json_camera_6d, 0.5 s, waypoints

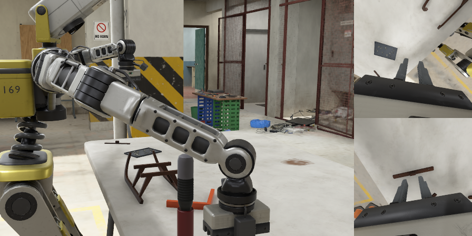R 107 277 699, 0 99 16, 96 -5 28, 29. L -202 -75 1537, 0 99 16, -66 12 -74, 26. Base. Camera 447, 0 -99 -16
{"right": {"position": [0.107, 0.277, 0.699], "rotation": [-0.282, -0.149, 0.948, 0.959, -0.048, 0.278], "gripper": 0.029}, "left": {"position": [-0.202, -0.075, 1.537], "rotation": [0.752, 0.103, -0.652, -0.660, 0.121, -0.742], "gripper": 0.026}, "base": [0.000, 0.000, 0.000]}

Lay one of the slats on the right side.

{"right": {"position": [0.106, 0.306, 0.709], "rotation": [-0.282, -0.149, 0.948, 0.959, -0.047, 0.278], "gripper": 0.029}, "left": {"position": [-0.202, -0.075, 1.537], "rotation": [0.751, 0.103, -0.652, -0.660, 0.121, -0.742], "gripper": 0.026}, "base": [0.000, 0.000, 0.000]}
